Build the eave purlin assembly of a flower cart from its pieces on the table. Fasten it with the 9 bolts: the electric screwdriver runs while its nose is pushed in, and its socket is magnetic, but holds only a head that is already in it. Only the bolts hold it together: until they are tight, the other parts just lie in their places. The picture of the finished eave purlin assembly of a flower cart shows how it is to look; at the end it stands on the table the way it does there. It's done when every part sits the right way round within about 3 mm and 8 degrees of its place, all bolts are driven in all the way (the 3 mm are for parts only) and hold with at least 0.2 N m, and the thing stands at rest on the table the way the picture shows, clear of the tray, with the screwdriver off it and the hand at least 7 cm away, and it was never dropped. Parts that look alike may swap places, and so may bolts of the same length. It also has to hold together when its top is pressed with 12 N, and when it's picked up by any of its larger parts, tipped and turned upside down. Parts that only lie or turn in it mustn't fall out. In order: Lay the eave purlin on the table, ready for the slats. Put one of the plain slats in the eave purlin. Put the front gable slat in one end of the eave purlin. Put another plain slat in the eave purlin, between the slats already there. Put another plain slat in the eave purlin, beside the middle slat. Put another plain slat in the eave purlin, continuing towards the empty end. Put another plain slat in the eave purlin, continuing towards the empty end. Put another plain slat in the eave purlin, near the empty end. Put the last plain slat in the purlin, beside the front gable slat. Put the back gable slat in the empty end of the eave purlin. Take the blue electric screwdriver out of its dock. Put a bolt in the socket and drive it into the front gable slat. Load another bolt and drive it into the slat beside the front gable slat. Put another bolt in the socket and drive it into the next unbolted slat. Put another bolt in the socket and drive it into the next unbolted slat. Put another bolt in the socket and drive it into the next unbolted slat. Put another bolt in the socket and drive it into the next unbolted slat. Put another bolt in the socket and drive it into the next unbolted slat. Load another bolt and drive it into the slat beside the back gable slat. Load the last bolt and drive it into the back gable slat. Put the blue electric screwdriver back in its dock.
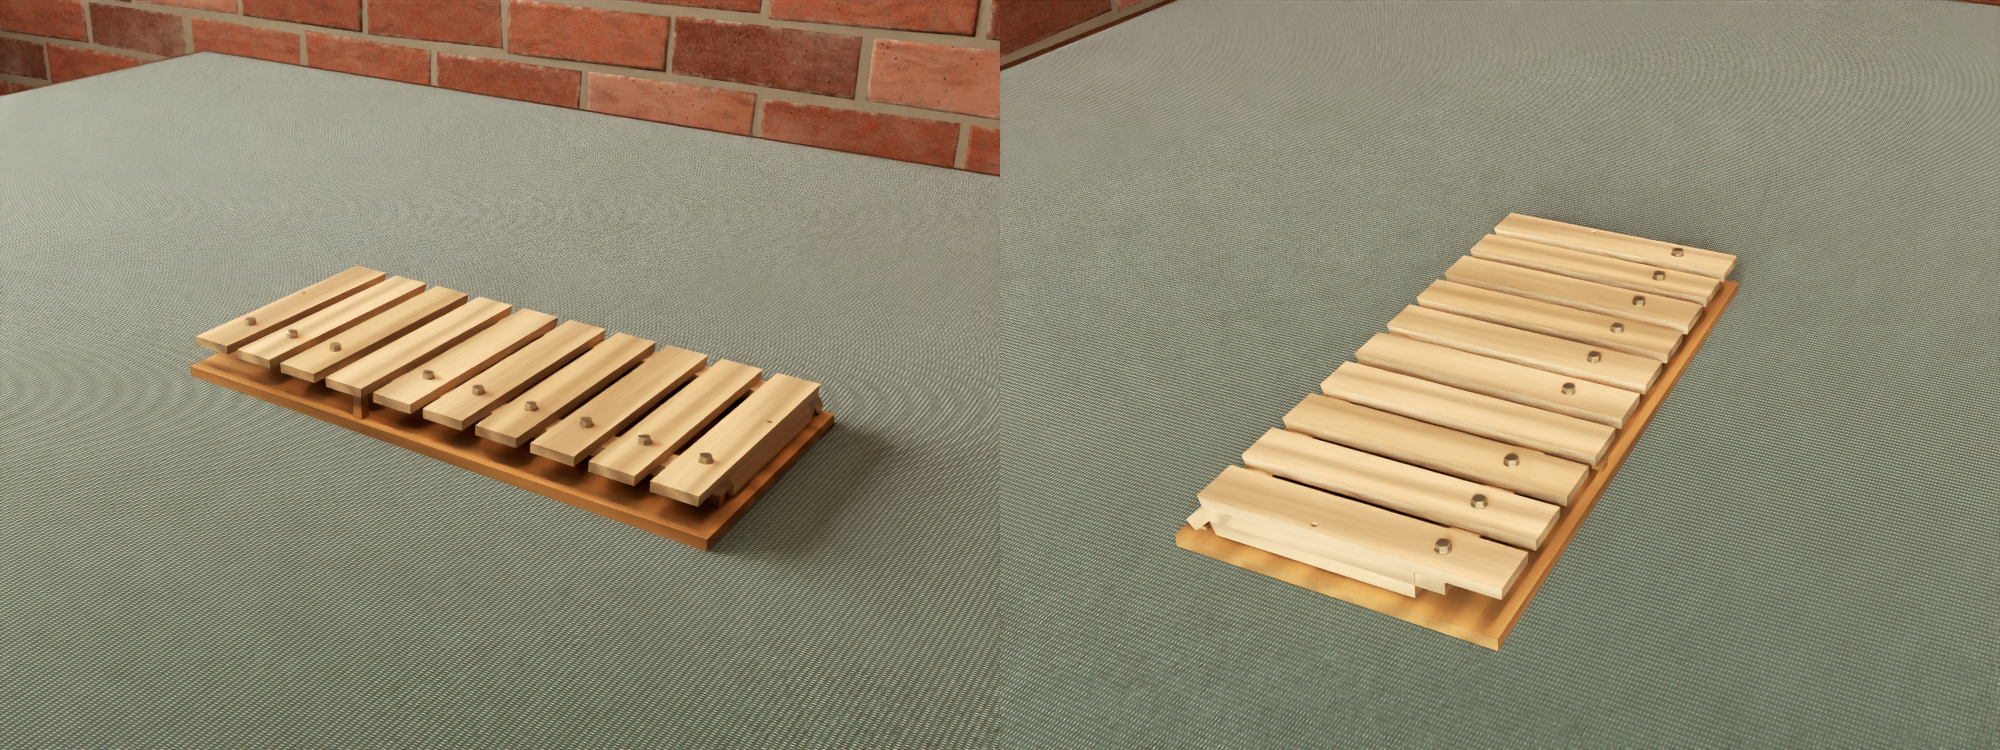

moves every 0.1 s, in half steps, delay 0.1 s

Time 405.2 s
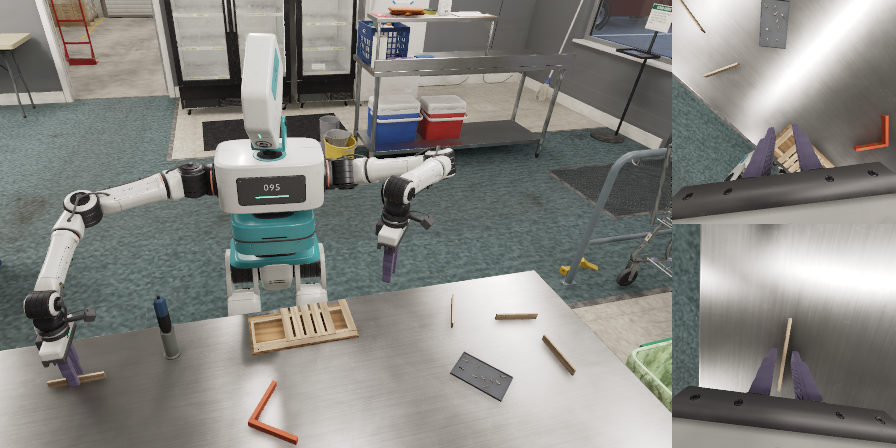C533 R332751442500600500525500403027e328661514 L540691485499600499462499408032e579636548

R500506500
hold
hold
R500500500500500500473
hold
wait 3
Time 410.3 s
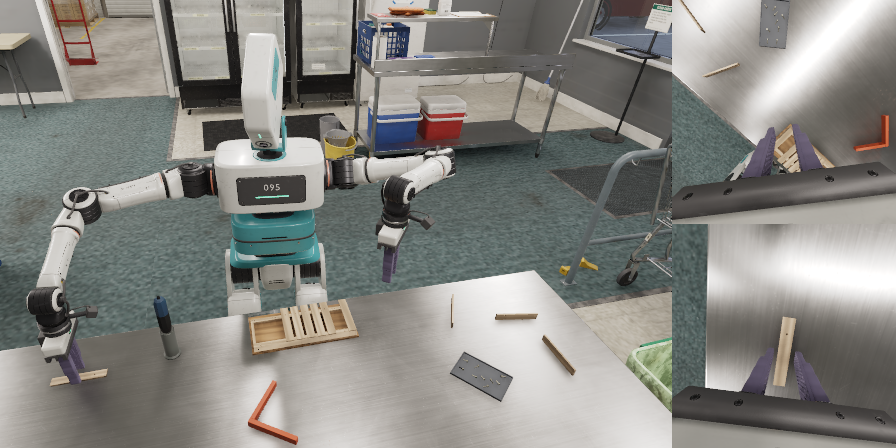C533 R332751445500600500525500403038e326661517 L540691485499600499462499408032e579636548

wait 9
R500500500500500500503
R500504500
R500512500500500500496
R500516500
R500514500
R500508500
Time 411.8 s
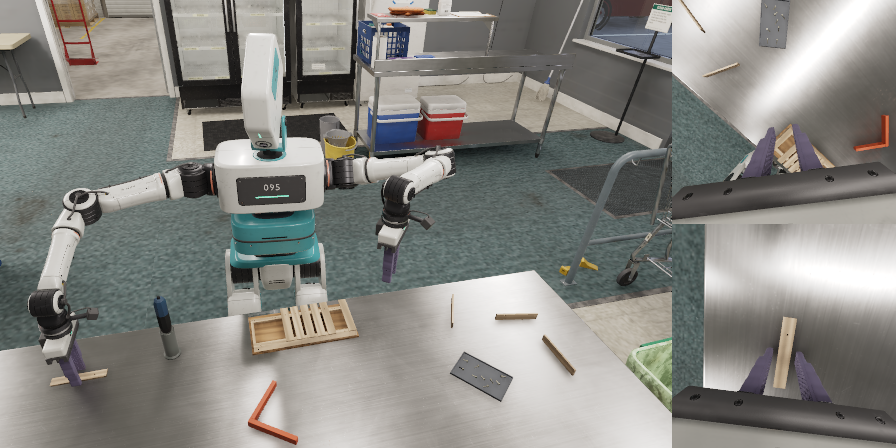C533 R331753445500600500525500403041e326662517 L540691485499600499462499408032e579636548

hold
hold
R502500500500500500466
hold
hold
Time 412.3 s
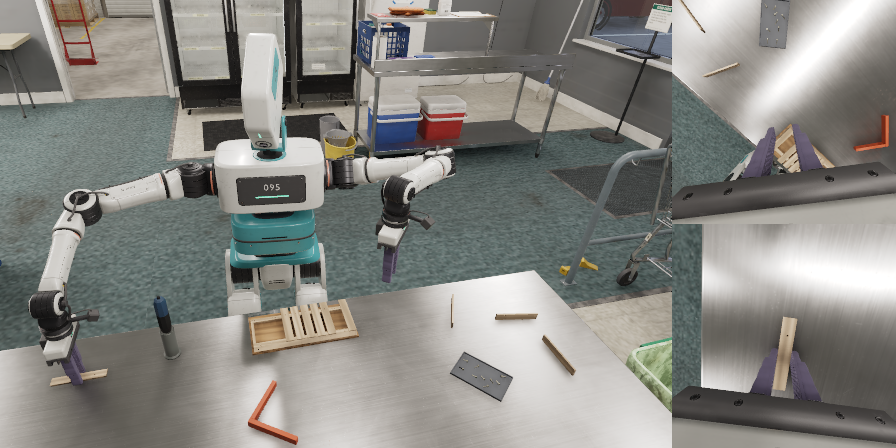C533 R331754445500600500525500403025e326662516 L540691485499600499462499408032e579636548

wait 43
R500498500
R500490500
R502480498500498500500
R512468497500496500500
R524456495500492498500
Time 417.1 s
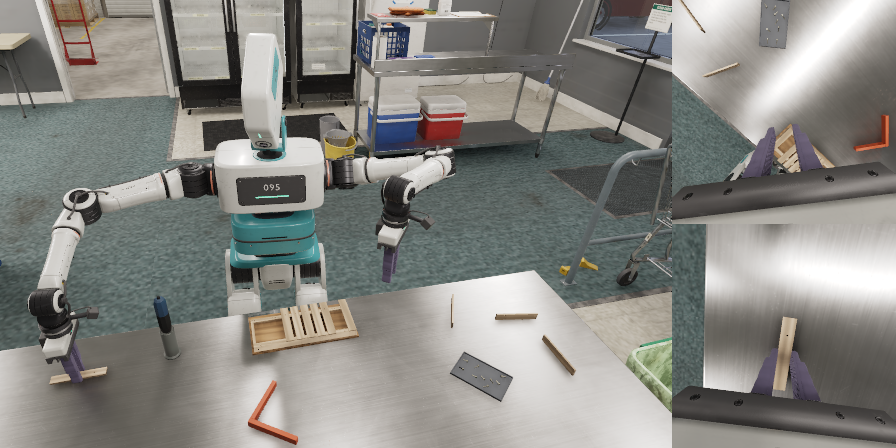C533 R332751445500600500526500403023e326661517 L540691485499600499462499408032e579636548

R542446490500486498500
R557442485500480498500
R573444485502474498500
R583446484502470498500
R587450484502470496500
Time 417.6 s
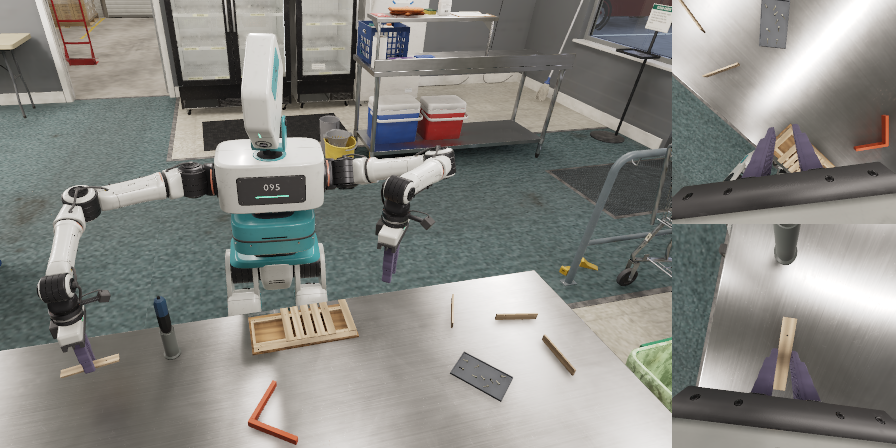C533 R347736442501600500543499410023e327658515 L540691485499600499462499408032e579636548

R590458488500470496500
R590468498500470496500e521482475
R591478510500472496500
R593488522500472496500
R596494532500470496500
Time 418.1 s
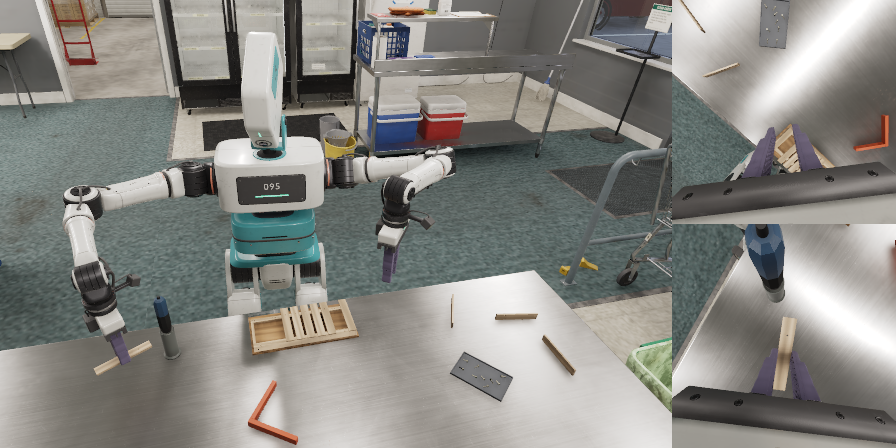C533 R372727441504600500566497425023e333654507 L540691485499600499462499408032e579635548

R598496533500470496500
R598500533500470496500e523492479
R598500535500470496500 Le498498502
R598500535500470496500
R600500535500470494500
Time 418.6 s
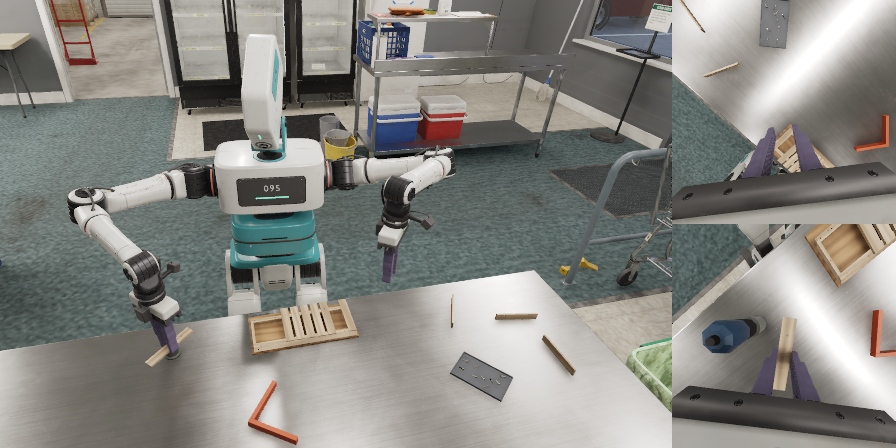C533 R399726451507600501585495448023e339652502 L540691485499600499462499408032e579636548

R598504535500470494500
R596500536498470496500
R596500536498472496500
R596500536498472496500
R594502540500470494500
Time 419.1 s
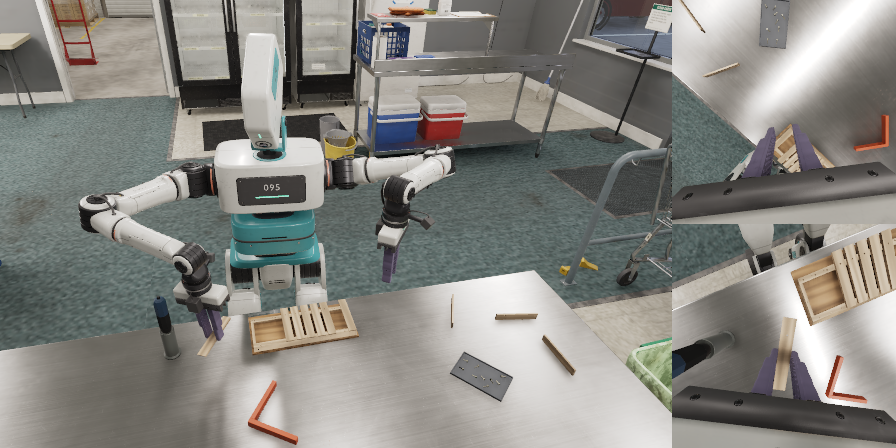C533 R426727461509600502596491473023e350651493 L540691485499600499462499408032e579635548

R586510546500470494500e551500474
R579518554498470496500
R571528563496470496500
R565534569496472494500
R559538571498472494500
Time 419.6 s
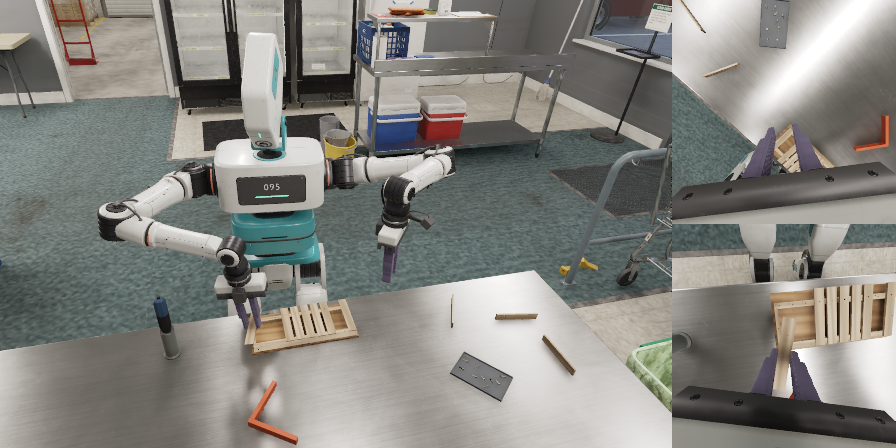C533 R448732476512599503599488502023e365652485 L540691485499600499462499408032e579635548

R553538568498474496500
R543536556498478496500
R532530543500482496500
R519528525500490498500
R509526512500496500500
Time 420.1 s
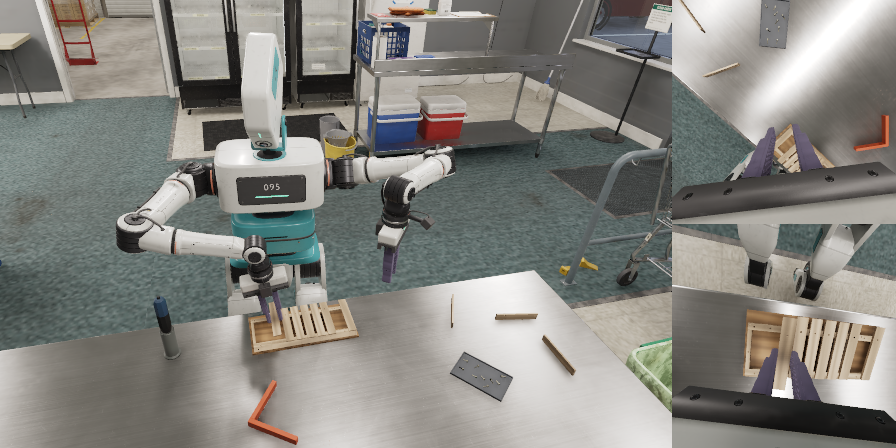C533 R460741491515599504596485523023e376658482 L540691485499600499462499408032e579635548

R502522504
R500518500
R500512498
R500506498e500496500
R498502500 Le500500500
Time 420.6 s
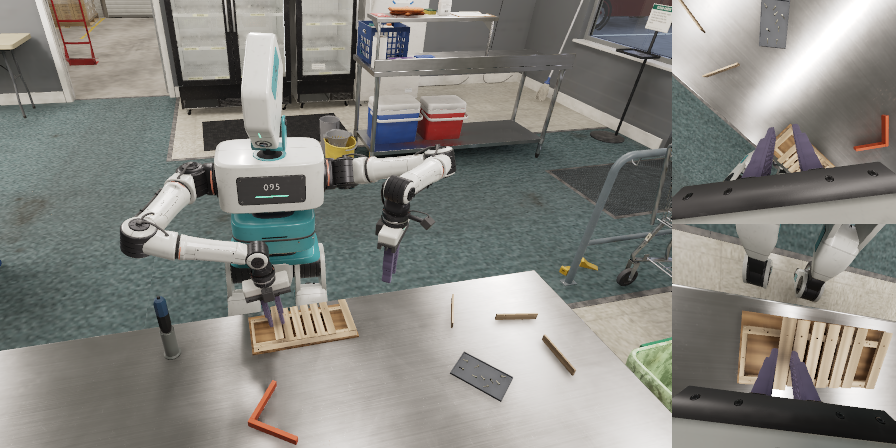C533 R461746492515599504596485524023e378661481 L540691485499600499462499408032e579635548

Re500498500
hold
R502498498
hold
hold
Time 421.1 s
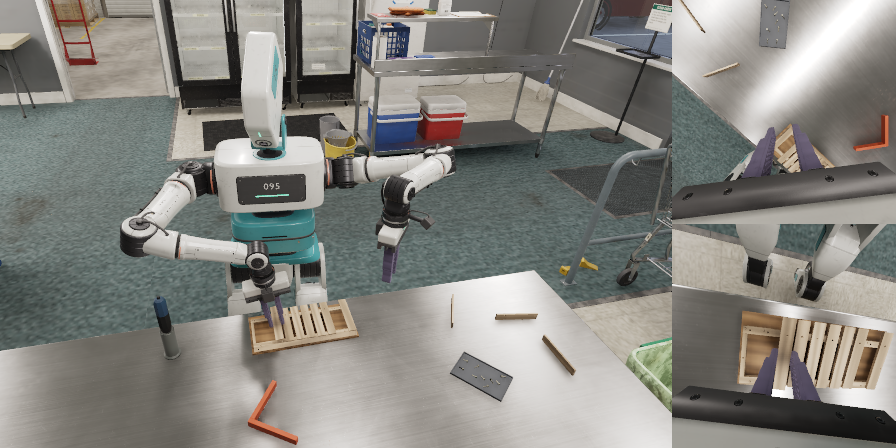C533 R461746492515599504596485524023e378660481 L540691485499600499462499408032e579635548

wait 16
R500502500
R498504500498500500500
R498508498
R500510498498500498500
R500510498
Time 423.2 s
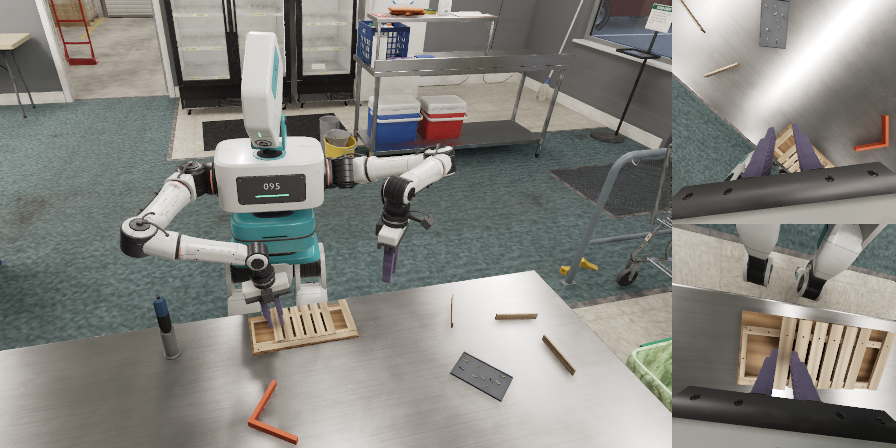C533 R461747491515599503596485524023e378661481 L540691485499600499462499408032e579635548

hold
R498502500
R500502500
hold
hold
hold
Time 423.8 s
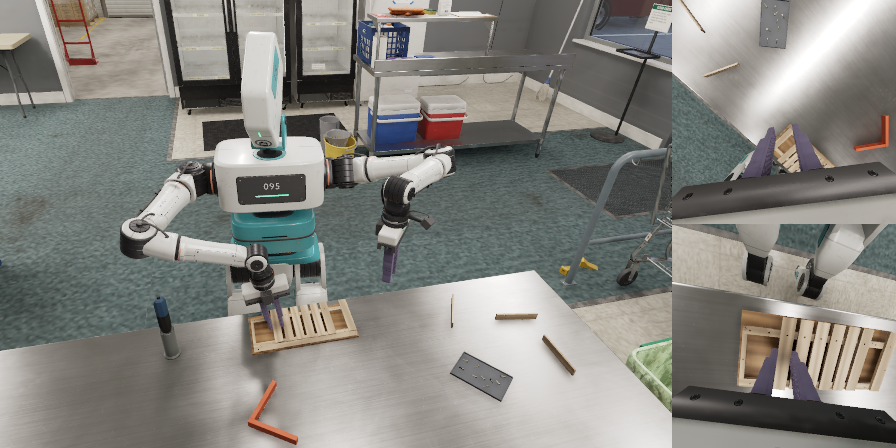C533 R460749491515599503596484524023e378662481 L540691485499600499462499408032e579635548

hold
hold
hold
hold
hold
hold
hold
hold
hold
hold
hold
hold
hold
R500500500500500500515
R500500500500500500509
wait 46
R500496500
R500488500
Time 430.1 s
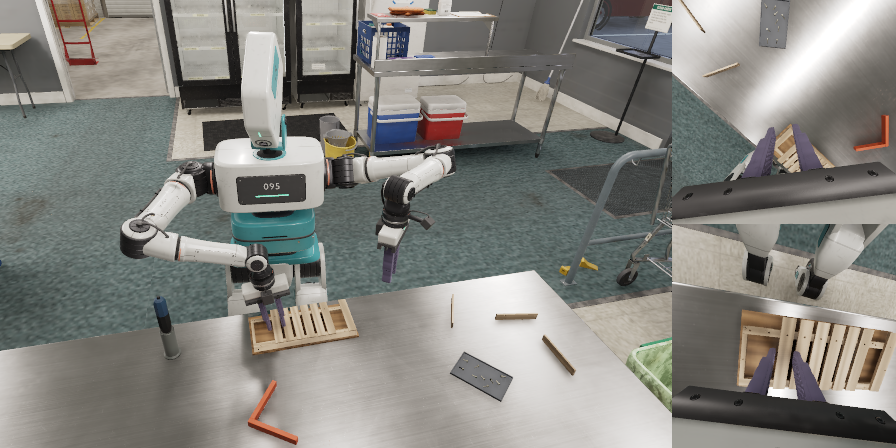C533 R460749491515599503596484524032e378662481 L540691485499600499462499408032e579635548

R498476500
R498462500
R500452500
R502450500
R502454500
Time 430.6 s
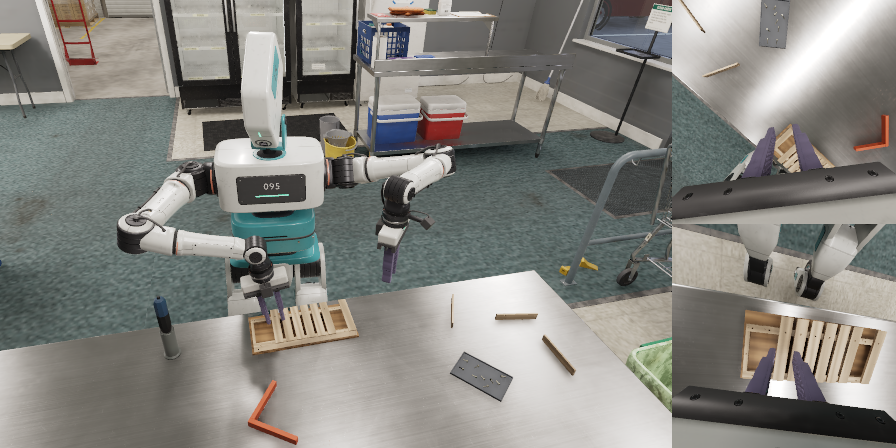C533 R460742491515599503596484524032e377658482 L540691485499600499462499408032e579635548

R500466500
R500480500
R500492500
hold
R500500500
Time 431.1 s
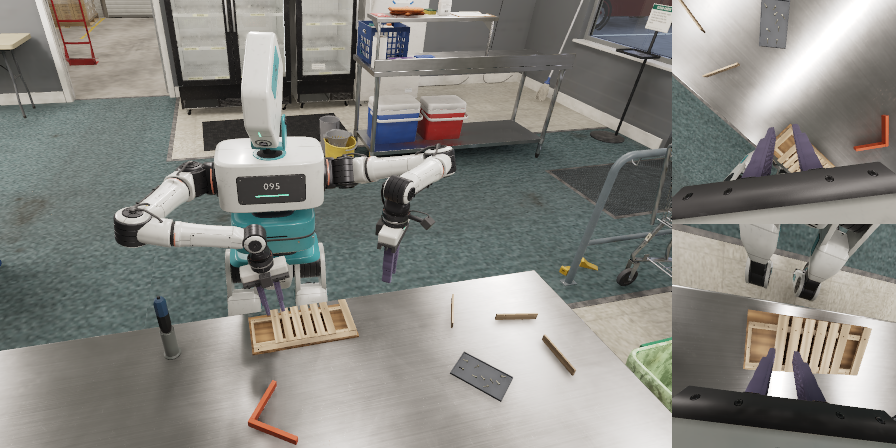C533 R460733491515599503596484524032e376654482 L540691485499600499462499408032e579635548

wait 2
B500500502
R504500500500498500500 L504500504 B500500508
R510500502500496500500 L510500510500498500500 B500500514
R516500503500496500500 L517500515500496500500 B500500521
R516500504500494500500 L518500518500494500500 B500500527
